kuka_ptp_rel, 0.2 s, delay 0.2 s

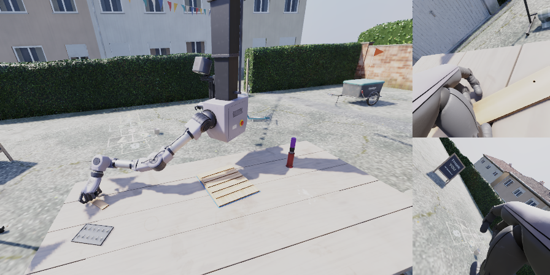R joints 29 33 100 35 -62 -15, 657 -437 160, 50 -12 -85, 84 30 45, 31, tips 15 15 110, 24 79 111, 5 43 74, -11 40 66, -27 38 60. L joints 21 55 56 13 -84 82, 362 818 2, 0 0 -100, 30 -95 0, 30, tips 16 -16 108, 24 -78 110, 5 -44 74, -11 -40 66, -27 -38 60. Torso joints 288. Base. Camera -694 1016 734, 60 -69 -41, -77 -64 -5

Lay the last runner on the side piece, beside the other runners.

R: PTP_REL {A1 -0.04, A2 0.06, A3 0.03, A4 0.03, A5 0.01, A6 0.02}
R: GRIP(31.6)
L: PTP_REL {A1 -0.11, A2 -0.24, A3 -0.31, A4 -0.15, A5 0.40, A6 0.11}
